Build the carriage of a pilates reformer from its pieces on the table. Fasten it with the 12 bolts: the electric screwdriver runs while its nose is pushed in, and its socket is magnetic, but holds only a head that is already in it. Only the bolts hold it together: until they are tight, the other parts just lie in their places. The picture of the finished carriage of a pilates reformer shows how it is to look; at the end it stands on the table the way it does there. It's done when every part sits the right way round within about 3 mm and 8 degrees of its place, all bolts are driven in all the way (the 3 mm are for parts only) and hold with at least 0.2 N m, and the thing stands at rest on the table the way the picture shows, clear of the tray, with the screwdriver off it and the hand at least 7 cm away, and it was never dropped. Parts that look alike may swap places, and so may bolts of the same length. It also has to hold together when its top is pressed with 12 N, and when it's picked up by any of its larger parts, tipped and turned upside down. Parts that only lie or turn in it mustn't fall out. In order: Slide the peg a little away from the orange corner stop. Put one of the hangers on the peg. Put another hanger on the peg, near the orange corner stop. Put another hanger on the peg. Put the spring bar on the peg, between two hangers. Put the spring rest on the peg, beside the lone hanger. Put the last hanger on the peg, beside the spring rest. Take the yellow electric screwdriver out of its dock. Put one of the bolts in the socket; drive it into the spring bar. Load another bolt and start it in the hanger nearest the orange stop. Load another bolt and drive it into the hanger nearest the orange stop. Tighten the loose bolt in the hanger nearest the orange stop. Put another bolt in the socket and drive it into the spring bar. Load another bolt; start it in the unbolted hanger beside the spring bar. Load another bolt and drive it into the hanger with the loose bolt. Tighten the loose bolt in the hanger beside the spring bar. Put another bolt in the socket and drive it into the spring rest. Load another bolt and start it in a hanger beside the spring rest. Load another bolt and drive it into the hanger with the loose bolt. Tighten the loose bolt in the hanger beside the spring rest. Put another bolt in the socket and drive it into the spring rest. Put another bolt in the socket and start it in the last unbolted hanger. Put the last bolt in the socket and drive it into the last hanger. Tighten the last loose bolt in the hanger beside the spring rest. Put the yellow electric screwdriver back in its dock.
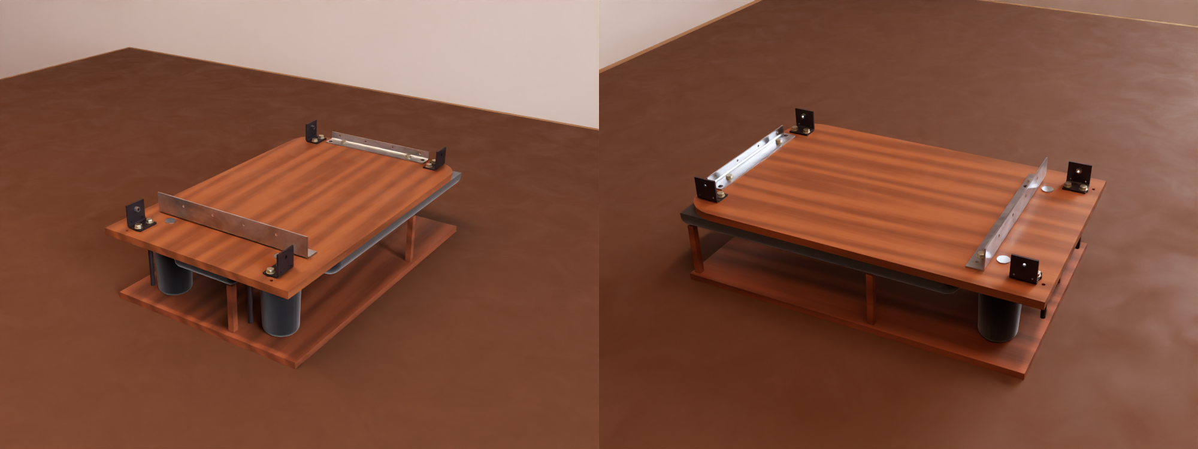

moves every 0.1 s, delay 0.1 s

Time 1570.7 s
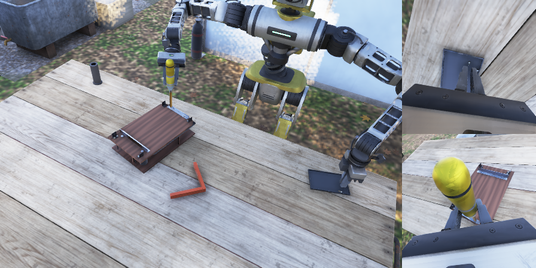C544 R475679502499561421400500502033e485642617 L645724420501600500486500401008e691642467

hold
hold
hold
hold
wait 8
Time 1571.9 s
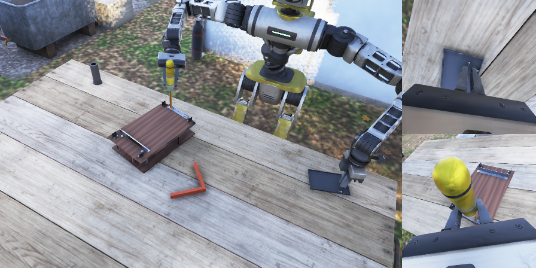C544 R475679502499561421400500502033e485642617 L645724420501600500486500401008e691642467

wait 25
L500501500
R500501500 L499506501500500501500
R499502500 L498510502
R500502500 L499507502
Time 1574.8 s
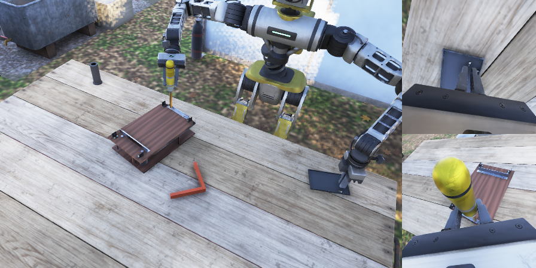C544 R475680502499561421400501502033e485642617 L644727420500600500486500401008e691643467

R500503500 L500504501
R500505500 L500503500
R500506500 L500504500
R500506500e498495499 L500505500
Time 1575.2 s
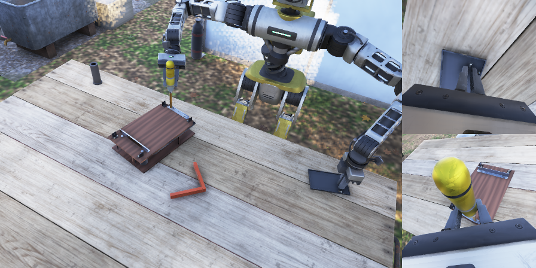C544 R475680502499561421400500502033e485642617 L645728420500600500486500401008e691643467

R499505500 L500505499
R499505500 L499503499
L499502500
hold
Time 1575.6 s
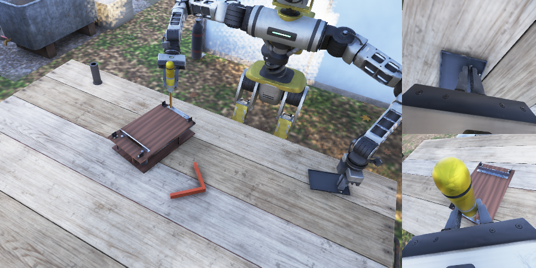C544 R475681502499561421400500501033e484641617 L645730420500600500486500401008e691644467

R500505501
hold
R500505500 L499502500500500500503
L499502500500500500503
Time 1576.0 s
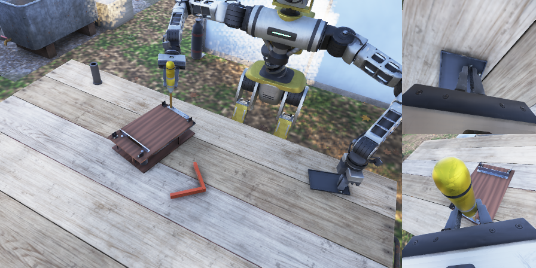C544 R475681502499561420400500501033e485641617 L645729420500600499486499401009e691644467

L499502500500500500503
L499502500500500500495
hold
hold
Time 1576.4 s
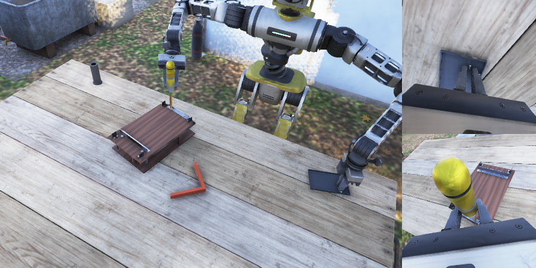C544 R475681502499561421400500501033e485641617 L645730420500600499486499401012e690644467

L500502499
L500502500
hold
hold
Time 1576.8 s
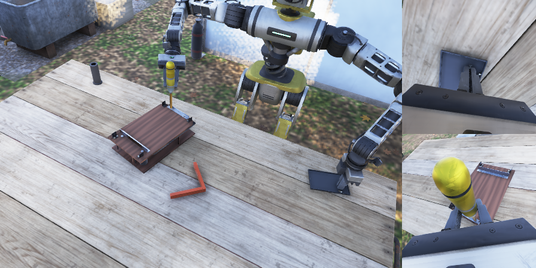C544 R475681502499561421400500501033e485641617 L644730420500600499486499401003e691644467

L500502500500500500495
hold
R500504499
hold
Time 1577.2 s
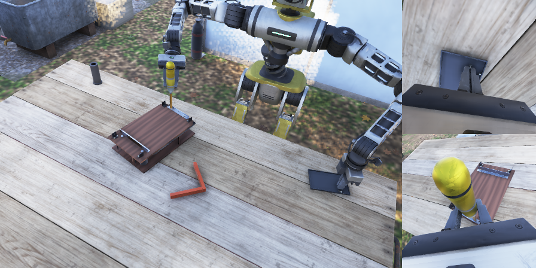C544 R475681502499561421400500501033e485641617 L644730420500600499486499401002e691644467

R500504500
hold
R500504500
hold
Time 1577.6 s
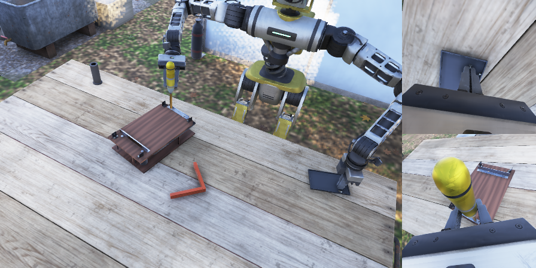C544 R475681502499561421400500501033e484641617 L644730420500600499486499401002e691644467

R501504500 L500500499
L500493499
R500504500 L499486499
R500505500 L499483500
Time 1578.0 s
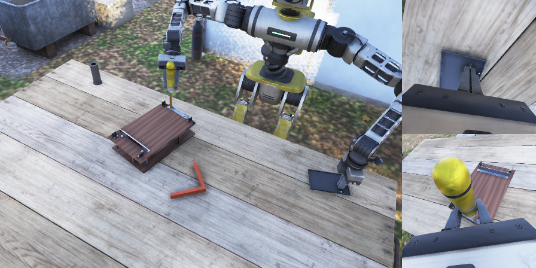C544 R476681502499561421400500501033e484641617 L644727420500600499486499401002e691643467

L500485500
R500505500 L500491500
hold
hold
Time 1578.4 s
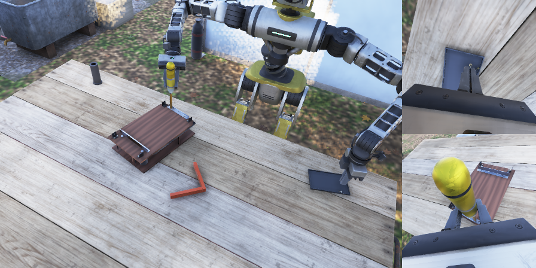C544 R475681502499561421400500501033e484641617 L644722420500600499486499401002e692642468

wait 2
R500504500
R499502500
R500500500
R500500500
R500500501
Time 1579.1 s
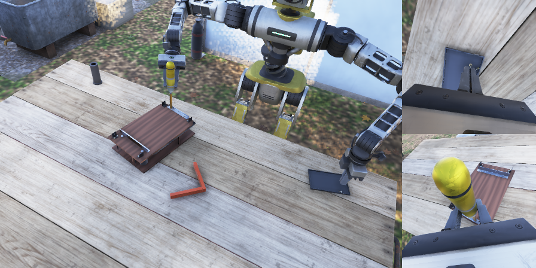C544 R475681502499561421400500501033e484641617 L644722420500600499486499401002e692642468

hold
hold
hold
hold
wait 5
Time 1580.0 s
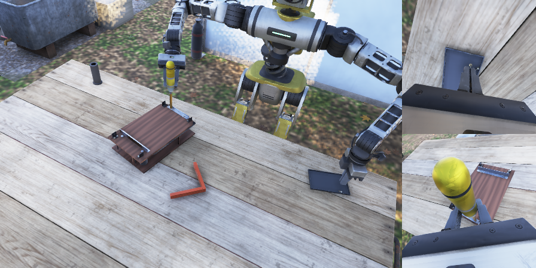C544 R475680502499561421400500502033e485641617 L644722420500600499486499401002e692642468

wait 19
R500501500
R500501500501498500500
R501500499501495500500
R501499499501495500500
R500499500
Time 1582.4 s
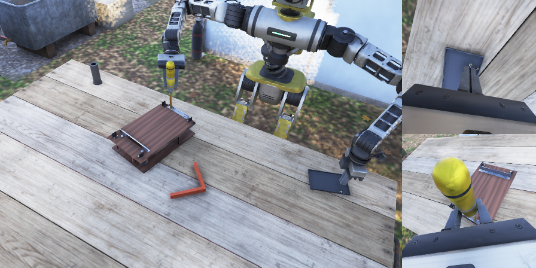C544 R476680502503561421400500496033e484640616 L644722420500600499486499401002e692642468

R500498500
R500497500
hold
R501496501
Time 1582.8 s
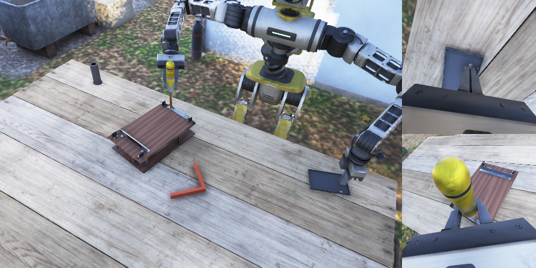C544 R476680502503562421400500496033e484640616 L644722420500600499486499401002e692642468

R501495501
R500496501
hold
hold
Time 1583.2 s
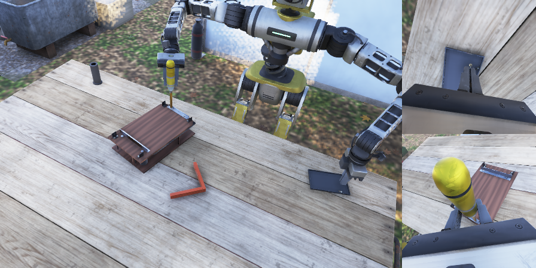C544 R476679502503562421400500496033e484640617 L644722420500600499486499401002e692642468

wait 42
R500498500 L498499501500501501500
R500496500 L492498503500508502500
R500494500 L483496506499516504500
R499491499 L472494509498525507500e498497498
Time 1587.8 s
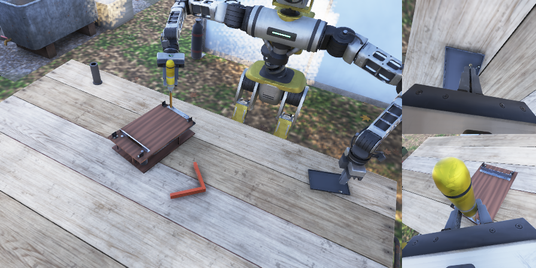C544 R476679502503562421400500496033e484640617 L643722421499600499481499402002e692642468

R499488499 L465492512497532509500
R500488500 L463492513496535510500
R501489500 L463492514495534510500
R500490500 L463492513493534510500
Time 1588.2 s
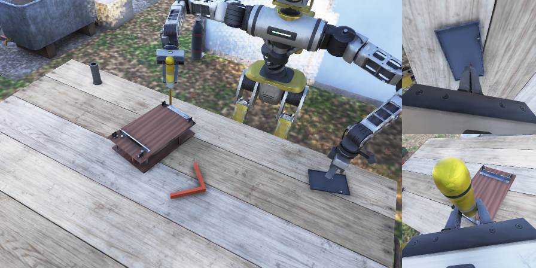C544 R475674502503562421400500496033e484639616 L627719426484599498436488424002e691641466

R502493499499500499500 L463492512492534509500
R509495491499500498500 L463492512491534509500
R516496482499499496500 L464492513489533510500
R525494474499499494500 L464493513488533510500
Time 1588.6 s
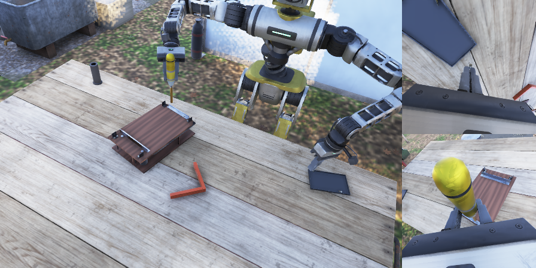C544 R478671499505561421400502496033e481638613 L610715431470595498410470468002e688643465

R531492469499499492500 L463492512487532509500e490502493
R533492466499498491500 L463491511485531509500
R532494465499498490500 L463490510484531509500
R534494465499498490500 L463490511483531509500
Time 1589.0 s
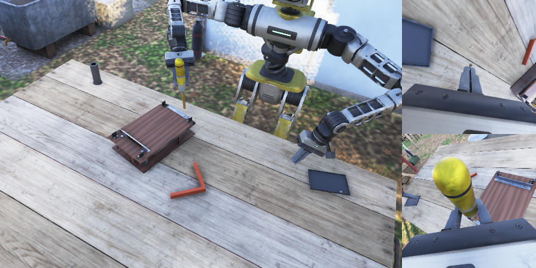C544 R491669485514559420401515493033e472630598 L594711436455589496412457520002e684645461

R535493464499498491500 L463490511482530509500
R535492465499498491500e489480452 L463490511481529509500
R534491465499498491500 L463490512480529509500
R533491465500498491500 L463490513478528509500
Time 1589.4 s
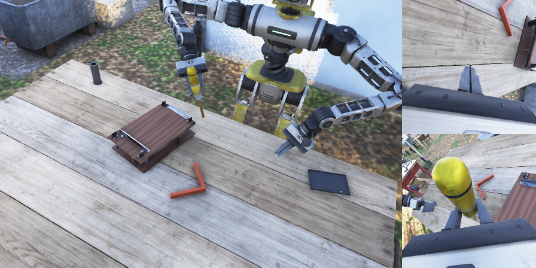C544 R505666472524556421404527491033e468625582 L579707440444583495434459562002e679647459

R532492464500498491500 L463491513478527509500
R533492465500498491500e503491454 L463489512477526508500e480504490
R534493467500498491500 L465489511477524508500
R534492468500498492500 L472491509481519507500
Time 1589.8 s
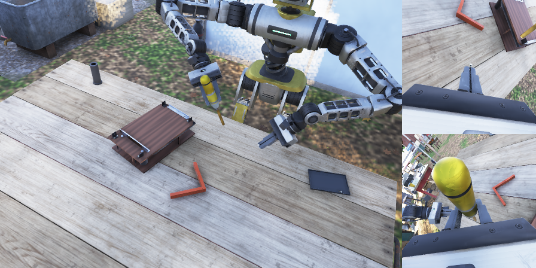C544 R522663454535552422410542487033e468619556 L560702446431572495476484596002e668649454

R531494472500498493500 L481493507486513505500
R523502484499499496500 L490495504493506503500
R513510495499500498500 L497497502
R506512500 L499498500500500500500
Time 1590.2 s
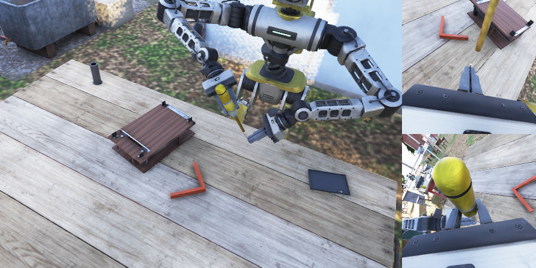C544 R534663445541549423414549485033e471623545 L553700449426567494493500600002e665650453

R504509500
R503506500
R502503500 L501499500
hold
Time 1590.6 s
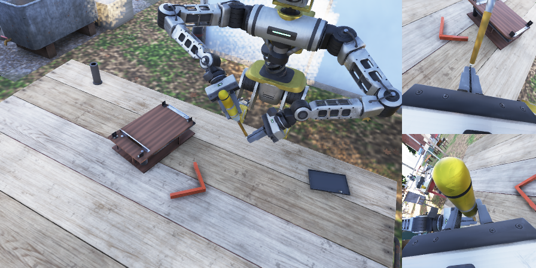C544 R536667445542549423415550485033e471626544 L553699449426567495493500600002e665650453

hold
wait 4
R500500500
hold
hold
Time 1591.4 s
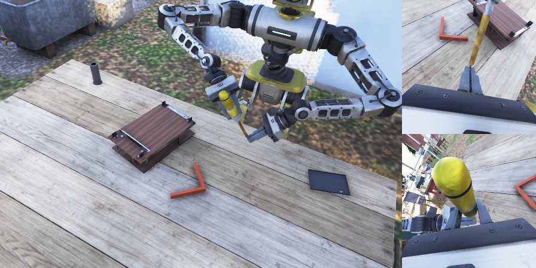C544 R536668445542549423415550485033e471626544 L553699449426567494493500600002e665650453

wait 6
L500499500
L499497500
L498496500
L498496500
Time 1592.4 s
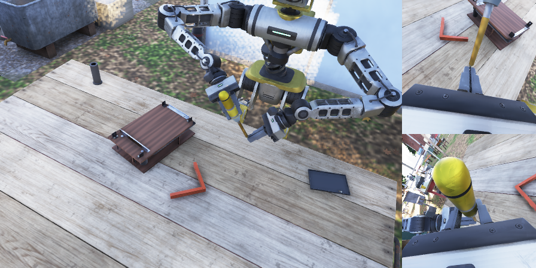C544 R536667445542549423415550485033e471626544 L553698448426567494492500600002e665650453

L498497500
L498497501
L498496501
hold
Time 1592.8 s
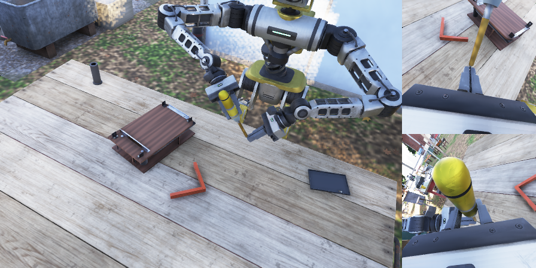C544 R536667445541548423414550485033e471626544 L553698448427568494492500600002e665649453

L497494501
L495492500
L495491501
L494490501
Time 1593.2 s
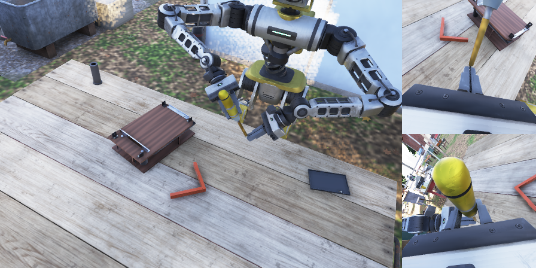C544 R536667445541548423414549485033e471626544 L552697448427568495492500600002e664649452

L495491501
L496493500
hold
L496494501
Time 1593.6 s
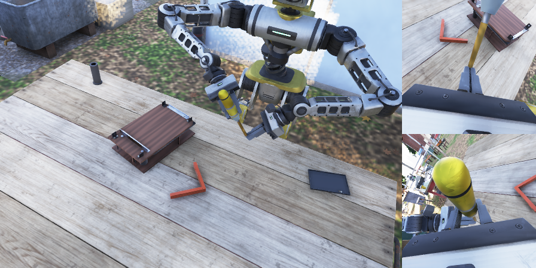C544 R536666445541548423414550485033e471626544 L551696448427568495492500600002e663649452

L498496501
L500499501
L501501501
L502502500
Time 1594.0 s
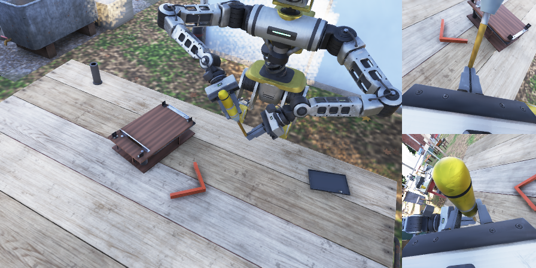C544 R536667445541548423414550485033e471626544 L552696449427568494492500600002e664649452

L501501500
hold
hold
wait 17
L500500500500500500515
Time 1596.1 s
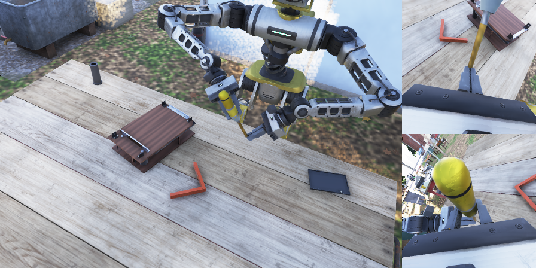C544 R536667445541549423414550485033e471626544 L552697449426567495493500600002e665649453

L500500500500500500507
hold
hold
hold
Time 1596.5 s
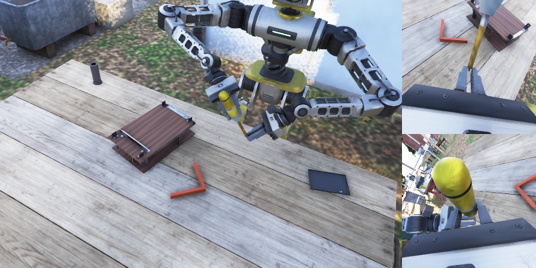C544 R536668445541549423415550485033e471626544 L552696449426567495493500600010e664649453

hold
L501500500
L504498501
L507495501
L507493501e507492500
R497499502 L508494500501499500500
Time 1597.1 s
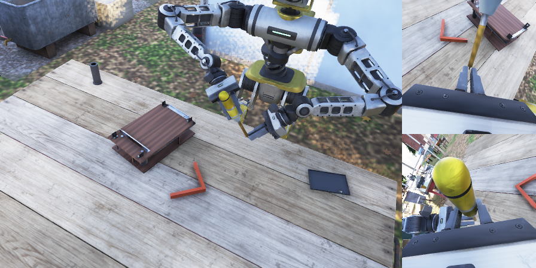C544 R536667445542549423415550485033e471626544 L554695449426567494492500600008e667648453

R492499508500501502500e497495509 L513499496504497498500
R484498515500501504500 L522504491507494494503
R475498523499502506500 L533507486511489491500
R467500529500503508500 L542509483513485489500
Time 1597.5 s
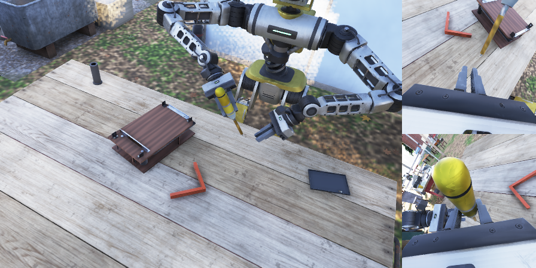C544 R529667451537551422412545487033e469624552 L564696445432573495482490598011e673644455

R463498532500503508500 L547509482514484488500
R462498534500503508500 L548510482513483488500
R462499534500503508500 L547512483512483488500
R463499534500502509500 L547513485512482487504
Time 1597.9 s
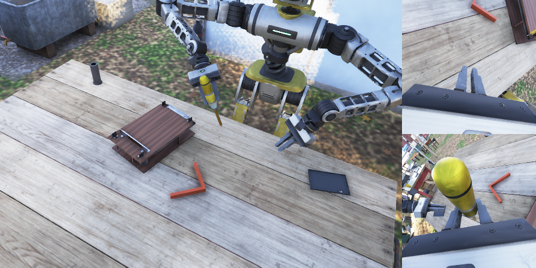C544 R512667465527554420406533491033e467623573 L585701438447585495455477586011e682640460

R462499535500502509500 L547513485511481487500
R462499536500503508500 L547512484510481487500
R462499535500503508500 L549512484509481487500
R463498534501502509500e517520543 L549512484508481487500
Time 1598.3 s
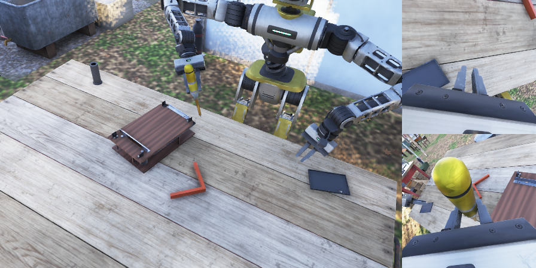C544 R496667481516557420402521495033e471629595 L606706431466594497428476565015e688638464

R462498533501502509500 L549512483506480487500e509495507
R462498533501503508500e520521535 L549510482505480487503
R462498533501503508500 L547507481504480487500e504495503
R464501532501502508500e520521526 L544508482504479487500
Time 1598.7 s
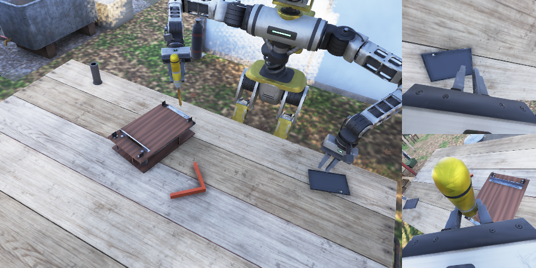C544 R479667495506560420400509499033e479637611 L628711424485599498408487538018e692638467

R467502528501502508500 L540510482502480488500e499497499
R473508523501502506500e515514515 L536518487502483489500
R484511513 L522521491501490494500
R495517505500501501500 L509526496500497498505
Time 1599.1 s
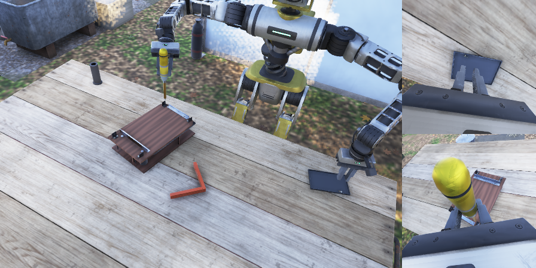C544 R468670505499561421400500502033e486642618 L642718418500600500401500514018e691638466

R500514501 L503520498
R500510500 L502514499
R500505501 L500508499
R500502501 L499504499
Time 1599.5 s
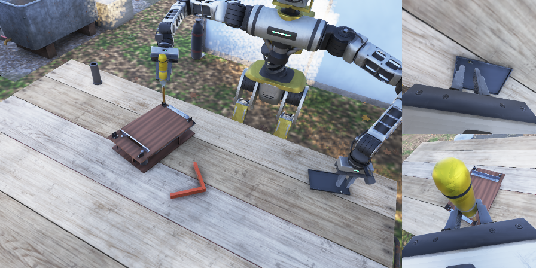C544 R467675505498561421400499502033e486641618 L643724417500600499401500514023e689641465

L499502500500500500497
R500500500
hold
R500499500
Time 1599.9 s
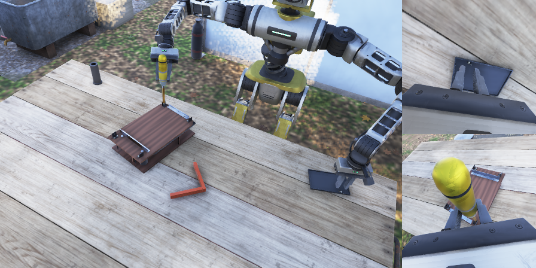C544 R467675505498561421400499502033e486641618 L643725417500600499401500514020e689641465

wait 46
L500502499500501500500
L500504498
L500505498
L500505498
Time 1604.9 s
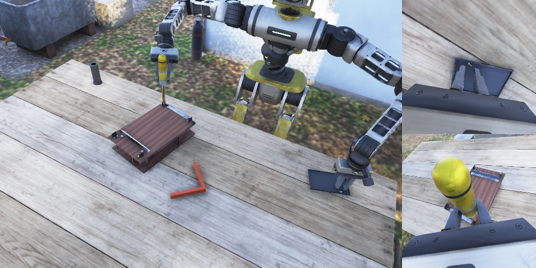C544 R467675505498561421400499502033e486641618 L643726416500600499401500515020e688641464

L500504499
hold
L500502500
L500503500
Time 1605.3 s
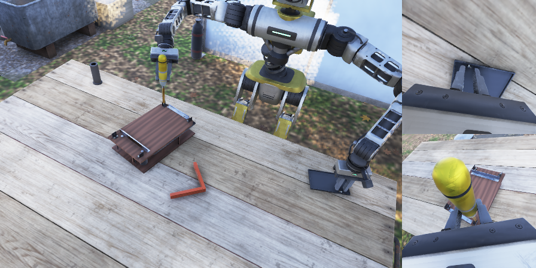C544 R467675505498561421400499502033e486641618 L643727416500600499401500515020e688642464

L500503500501500500500
L500503500
hold
L500502501
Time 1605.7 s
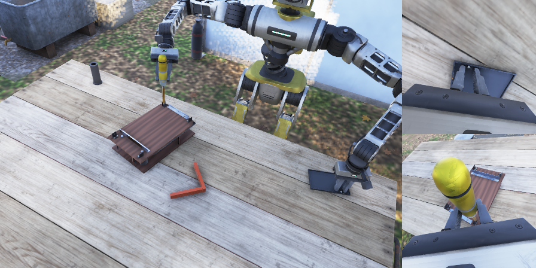C544 R467675505498561421400499502033e486641618 L643729416500600500401500515020e687642464

hold
hold
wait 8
L500500500500500500497
L500500500500500500496
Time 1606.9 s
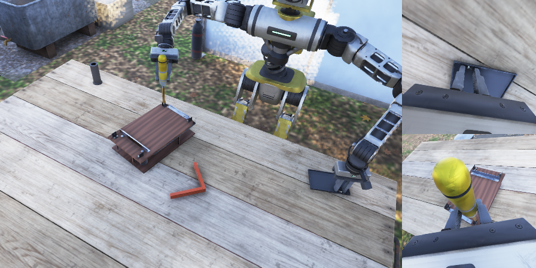C544 R467675505498561421400499502033e486641618 L643729416500600500401500515020e687643464

L500500500500500500508
L500500500500500500497
hold
L500500500500500500497
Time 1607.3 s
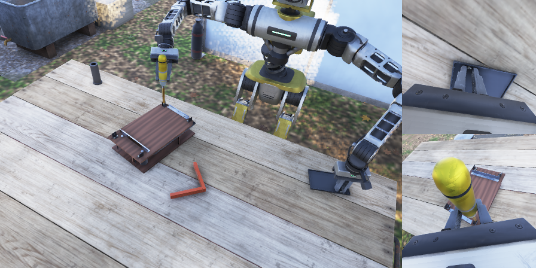C544 R467675505498561421400499502033e486641618 L643729416500600500401500515013e687643464

hold
L500500500500500500497
hold
hold
